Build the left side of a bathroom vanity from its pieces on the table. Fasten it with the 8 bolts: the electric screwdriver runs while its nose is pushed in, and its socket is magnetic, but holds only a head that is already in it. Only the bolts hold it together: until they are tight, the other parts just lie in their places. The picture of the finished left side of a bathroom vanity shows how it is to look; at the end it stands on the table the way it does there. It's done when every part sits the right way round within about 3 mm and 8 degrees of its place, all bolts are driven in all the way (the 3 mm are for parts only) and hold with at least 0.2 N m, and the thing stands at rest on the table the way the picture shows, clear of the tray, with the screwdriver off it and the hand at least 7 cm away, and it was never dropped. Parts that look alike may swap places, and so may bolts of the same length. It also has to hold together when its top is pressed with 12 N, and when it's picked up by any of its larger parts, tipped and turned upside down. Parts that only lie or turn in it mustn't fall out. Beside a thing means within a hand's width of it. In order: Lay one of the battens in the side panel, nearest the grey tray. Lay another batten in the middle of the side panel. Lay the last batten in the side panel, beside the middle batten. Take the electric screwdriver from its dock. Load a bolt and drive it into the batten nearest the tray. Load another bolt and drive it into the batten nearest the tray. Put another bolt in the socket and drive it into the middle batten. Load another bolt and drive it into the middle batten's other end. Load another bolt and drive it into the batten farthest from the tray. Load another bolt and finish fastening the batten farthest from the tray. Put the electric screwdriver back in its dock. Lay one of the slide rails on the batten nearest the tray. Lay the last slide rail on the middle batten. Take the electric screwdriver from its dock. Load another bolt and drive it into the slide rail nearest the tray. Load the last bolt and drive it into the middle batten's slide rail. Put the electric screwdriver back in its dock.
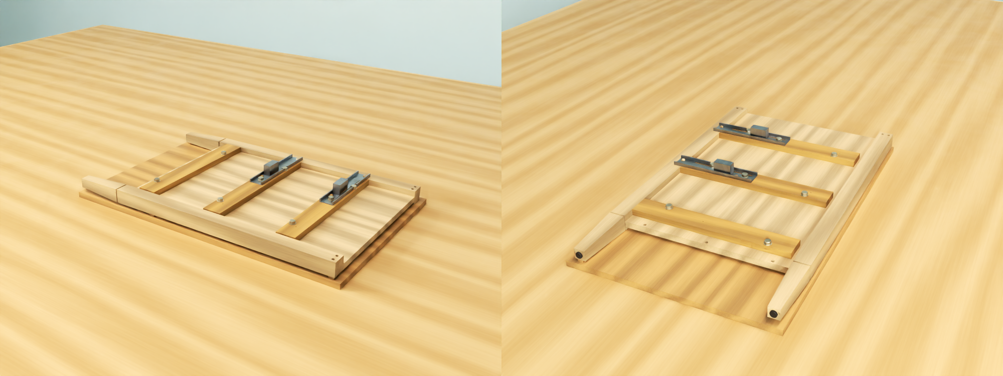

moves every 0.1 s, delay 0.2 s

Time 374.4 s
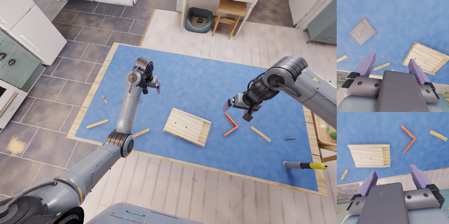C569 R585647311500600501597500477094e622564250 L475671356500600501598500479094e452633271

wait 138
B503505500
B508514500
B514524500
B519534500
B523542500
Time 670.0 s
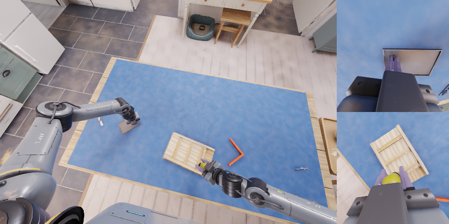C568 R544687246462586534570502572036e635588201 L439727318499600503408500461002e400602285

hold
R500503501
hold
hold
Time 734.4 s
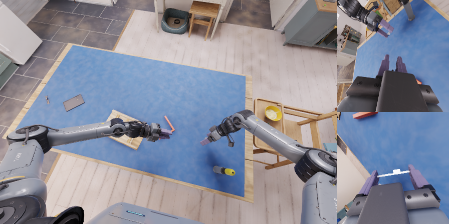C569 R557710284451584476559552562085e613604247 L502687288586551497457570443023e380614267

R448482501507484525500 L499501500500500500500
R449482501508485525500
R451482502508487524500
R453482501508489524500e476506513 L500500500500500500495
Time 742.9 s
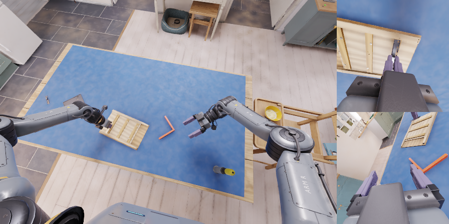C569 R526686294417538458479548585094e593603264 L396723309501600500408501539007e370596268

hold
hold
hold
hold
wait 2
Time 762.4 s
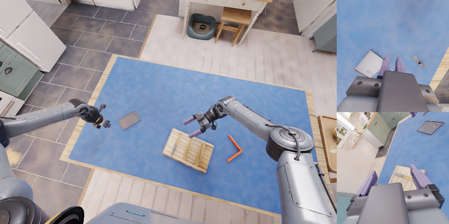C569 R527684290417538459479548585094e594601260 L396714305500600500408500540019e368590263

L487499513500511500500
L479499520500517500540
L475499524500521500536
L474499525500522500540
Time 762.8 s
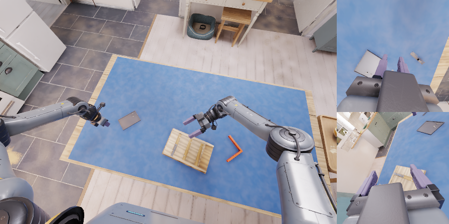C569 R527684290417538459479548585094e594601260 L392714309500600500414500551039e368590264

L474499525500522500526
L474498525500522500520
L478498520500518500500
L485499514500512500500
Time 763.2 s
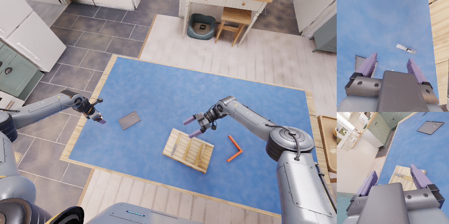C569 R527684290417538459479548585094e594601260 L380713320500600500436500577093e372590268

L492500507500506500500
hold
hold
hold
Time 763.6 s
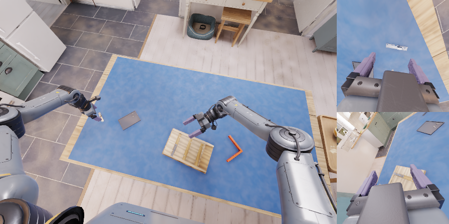C569 R527684290417538459479548585094e594601260 L374713325500600500449500586094e375591272

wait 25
B501500500
B510501500
B524502500
B537503500
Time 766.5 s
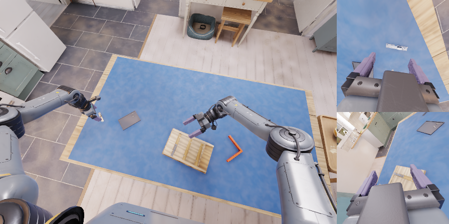C569 R527684290417538459479548585094e594601260 L374713325500600500449500586094e375591272

B543504500
L500500501500501500500 B539503500
B526502500
hold
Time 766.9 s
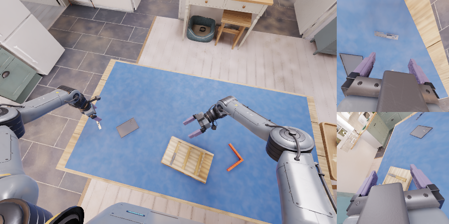C568 R529683297417538458479547585094e595600264 L375712331500600500449500586094e376590275

hold
hold
hold
hold
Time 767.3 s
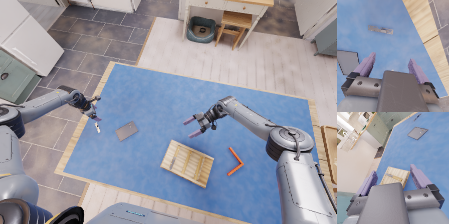C569 R527684291418538458478548585094e594601262 L374713325500600500449500586094e376591272

hold
hold
hold
hold
hold
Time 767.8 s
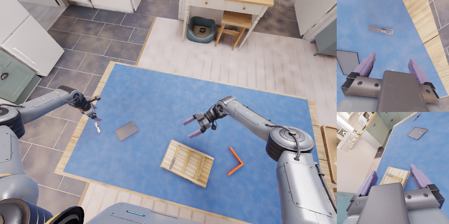C569 R527684292418538458478548585094e594601262 L374713325500600500449500586094e376591272

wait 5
L499500499500497500500
L499500497500492500493
L497500494500485500500
L496500491500477500488
L495500490500471500500
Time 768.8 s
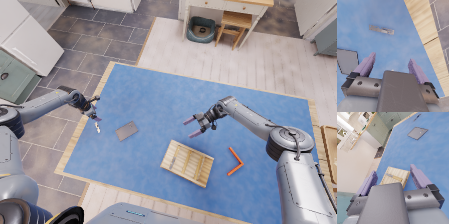C569 R527684291418538458478548585094e594601262 L374713325500600500444500583094e375591271

L495500489500469500484
L495500489500469500500
L495500488500469500494
L495500488500469500500
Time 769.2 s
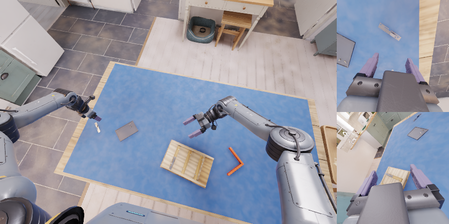C569 R527684291418538458478548585094e594601262 L372713320500600500415500553078e372591267

L495500489500469500495
L495500489500469500500
L495500489500470500496
L495500489500470500500
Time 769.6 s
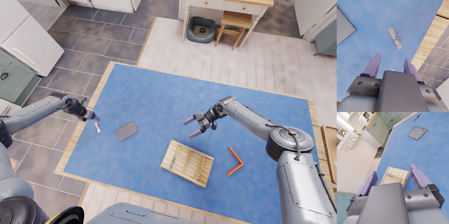C569 R527684291418538458478548585094e594601262 L370713315500600500400500508067e368591262

L495500490500470500500
L496500492500476500500
L497500494500483500500
L499500497500491500500
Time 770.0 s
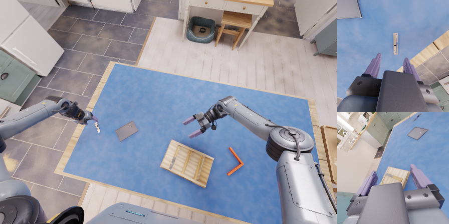C569 R527684291418538458478548585094e594601262 L368713311501600500408500462063e365591258

L499500498500497500503
hold
hold
hold
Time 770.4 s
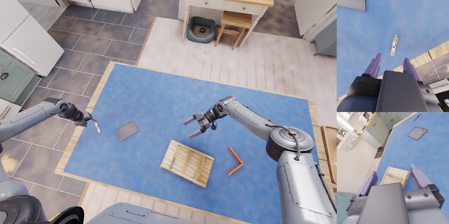C569 R527684291418538458478548585094e594601262 L367713309501600500415501447063e364590257

L500500500500500500503
L500500500500500500503
L500500500500500500503
L500500500500500500497
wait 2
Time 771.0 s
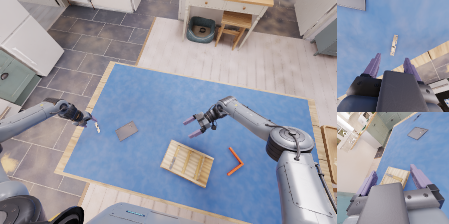C569 R527684291418538458478548585094e594601262 L367713309501600500415501447066e364590257

hold
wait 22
L500501500500500500494
L500503500
L500507499500500500478
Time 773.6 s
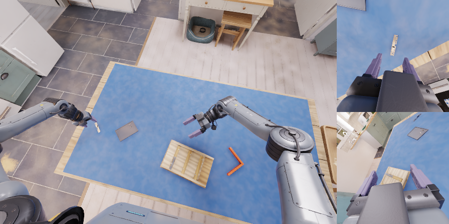C569 R527684291418538458478548585094e594601262 L367713309501600500415501447060e364590257

L501513499
L501518500500500500471
L501521500
L500521500500499500495
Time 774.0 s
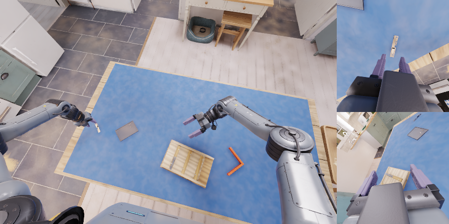C569 R527684291418538458478548585094e594601262 L367717309501600500415501447032e366592257

L500520500
L500518500
L500516500
L500513500
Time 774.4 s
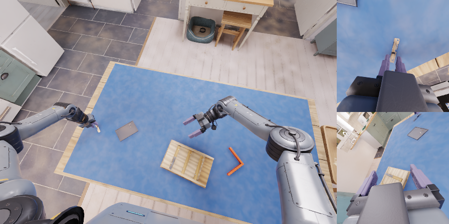C569 R527684291418538458478548585094e594601262 L367726309501600500416501446020e370599260

L500510500
L500506501
hold
hold
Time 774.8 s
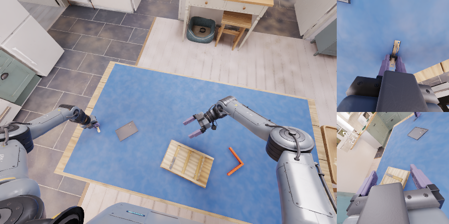C569 R527684291418538458478548585094e594601262 L367732309501600500416501446020e374604262

L500500500500500500480
hold
hold
hold
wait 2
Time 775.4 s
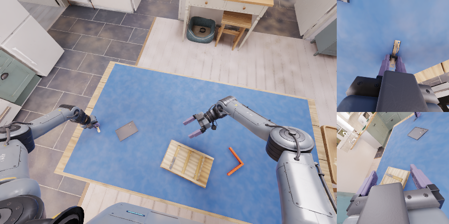C569 R527684291418538458478548585094e594601262 L367732309501600500416501446017e374604262

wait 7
L500499500
L500494500
L500487500
L502480499
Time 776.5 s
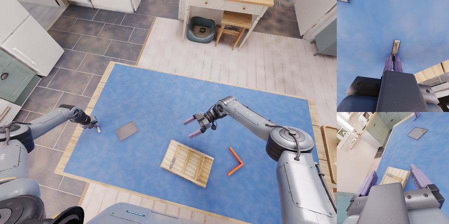C569 R527684291418538458478548585094e594601262 L367731309501600500416501446007e374604262

L507477497500501500500e485478494
L518480492500504500500
L530487487500505499500
L540494483500506499500
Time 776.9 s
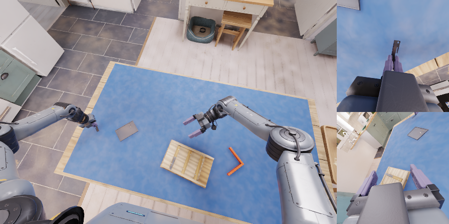C569 R527684291418538458478548585094e594601262 L370722308500600501415501448007e369597260

L544498481500508500500
L545500481499508500500
L544500480499507500500
L545500479500507500500
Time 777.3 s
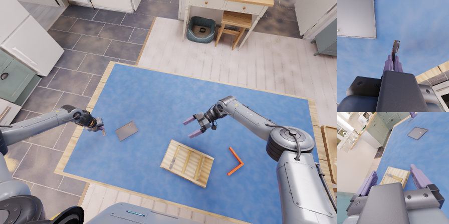C569 R527684291418538458478548585094e594601262 L388720301501600500410501457007e366593257

L545499478500508500500
L545499479500508500500
L544498480500508500500
L545499481499508499500e512510511
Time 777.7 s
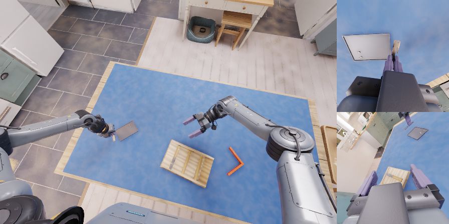C569 R527684291418538458478548585094e594601262 L408719292500600500405500468007e367595257

L546500481499508499500
L546500481500508500500
L545500479500507500500
L546499480500507500500
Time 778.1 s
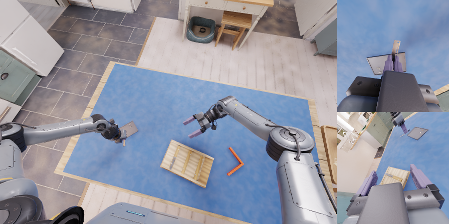C569 R527684292418538458478547585094e594601262 L428719283501600500402501479007e372600262

L546499481500508500500
L546499481500508500500
L545499480500508500500
L545499480500508500500e535519513
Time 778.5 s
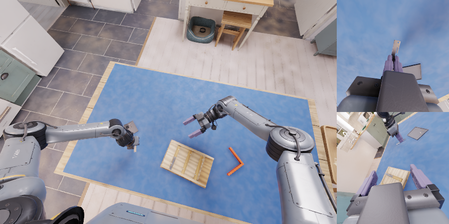C569 R527684291418538458478548585094e594601262 L448719275501600500400501491007e381609266

L545500480500507500500
L546499481500507500500
L546498479499508501500
L546498479500508501500
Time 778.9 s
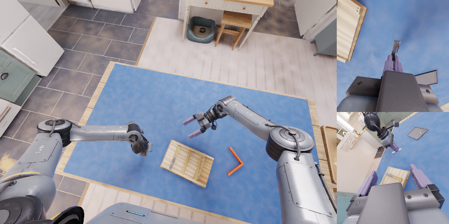C569 R527684292418538458478547585094e594601262 L469719266501600500400501502007e396618272

L546498480500508500500
L545498480500508500500
L545499481500507500500
L546499480500507500500
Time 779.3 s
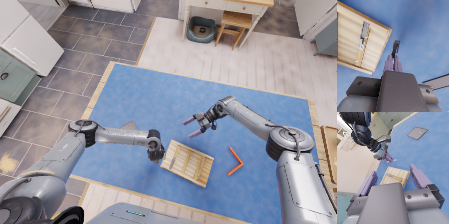C569 R527684291418538458478548585094e594601262 L489718257500600499401501515007e416626274

L546499479500508500500
L546500480500508500500
L546500482500507500500
L543498482500507500500
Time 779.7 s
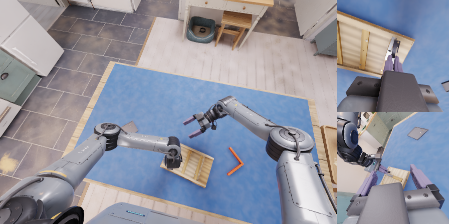C569 R527684291418538458478548585094e594601262 L510718248500600499404500526007e438631272

L537500482500507500500
L527508487500505499500
L517513493500503499500
L507512498
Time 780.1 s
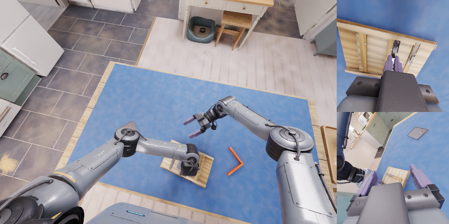C569 R527684291418538458478548585094e594601262 L528718240500600499407500536007e458632267

L502509500
L499505501
hold
hold
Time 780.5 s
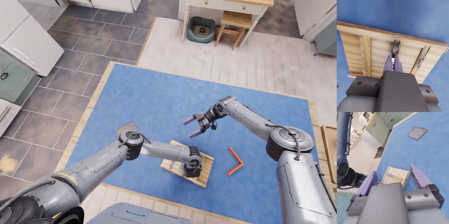C569 R527684291418538458478548585094e594601262 L531723239500600499408501538007e463632264

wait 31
L500501501
L500502501
L499503501
L500503500
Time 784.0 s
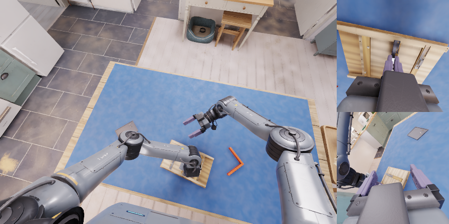C569 R527684291418538458478548585094e594601262 L531723240500600499407501538007e462632264

L500503500
L500504500
L500504500
L500503500
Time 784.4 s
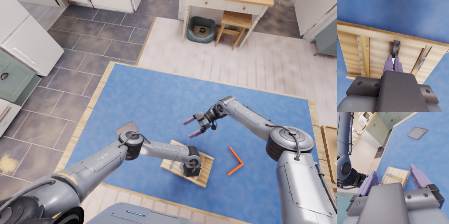C569 R527684291418538458478548585094e594601262 L531725240500600499407501538007e462632264

L500502500
L500502500
L499502500501500501500
L497502499
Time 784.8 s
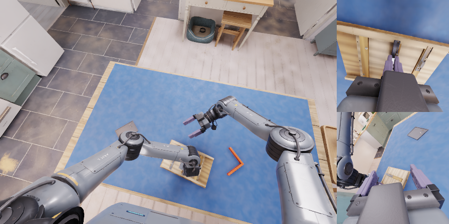C569 R527684291418538458478548585094e594601262 L531726240500600499407501538007e462632264

L497502500500500500500
L497503501
hold
L499503502
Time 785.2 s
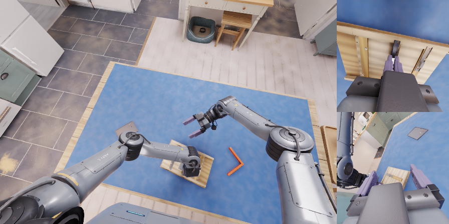C569 R527684291418538458478548585094e594601262 L530726240500600499407500538007e462632264

L499503501
L499504500
hold
hold
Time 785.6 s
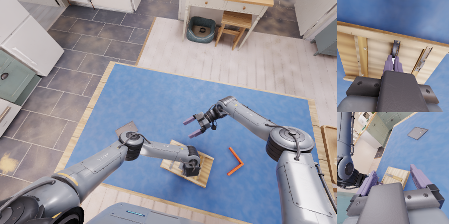C569 R527684292418538458478548585094e594601262 L530727240500600499408500538007e463632264

L499502500
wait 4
L499502500500500500514
L499502500500500500512
hold
L500502500
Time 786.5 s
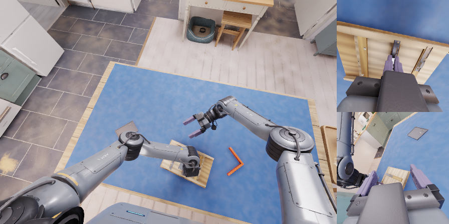C569 R527684292418538458478548585094e594601262 L530727240500600500408500538007e462632264

hold
L501497500
L501493499
L500487500
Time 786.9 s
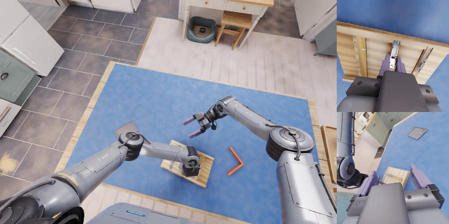C569 R527684291418538458478548585094e594601262 L530727240500600500408500538019e462633263

L500481500
L500478500
L500478500
L500483501e504494506
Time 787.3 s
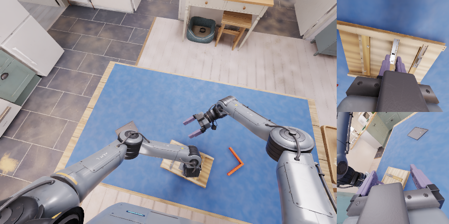C569 R527684292418538458478547585094e594601262 L530720240500600500407500538019e462632265

L501489501
L500495500
hold
L500500500
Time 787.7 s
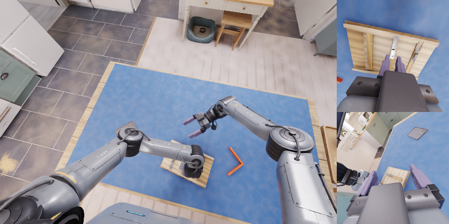C569 R527684292418538458478548585094e594601262 L530714240500600500407500538019e462630267

hold
hold
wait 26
B498496500
B495490500
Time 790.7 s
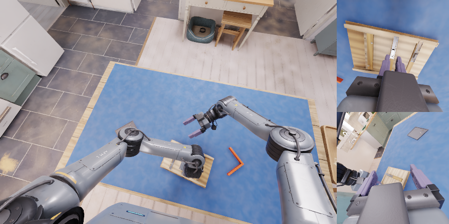C569 R527684291418538458478548585094e594601262 L530714240500600500407500538019e463630267

B493483500
B491477500
B488471500
B485466500
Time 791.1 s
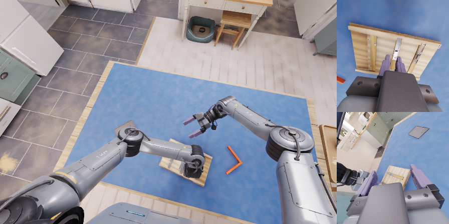C569 R527687291417538459480548586094e594604259 L529717239500600500408500540019e462633268

B483461500
B481456499
B480452499
B478448500
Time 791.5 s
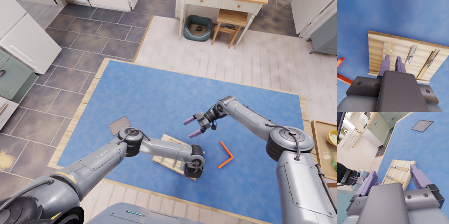C569 R532684290417538458479548585094e598600260 L534713239500600500408500539019e467629266

B476444500
B475441500
B474439500
B473437500
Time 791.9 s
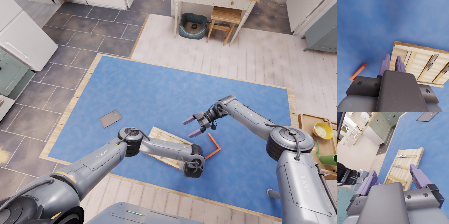C569 R529687289417538459479547585094e596604258 L532717238500600500408500539019e465633265

B473436499
L500500500 B472435499
B472435500
B473436500
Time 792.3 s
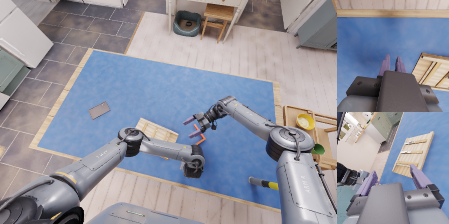C569 R530688294417538459479548585094e596605263 L532718242500600500408500539019e465634270

B473437500
B474439500
B475441500
B476443499
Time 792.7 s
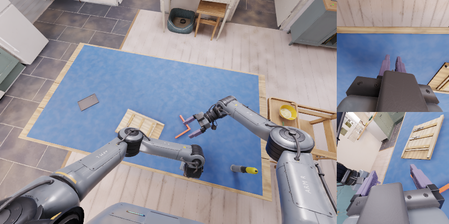C569 R525682291417538459479547585094e592598260 L527712240500600500408500539019e460628267

B477446499
B479451500
B481456500
B483460500
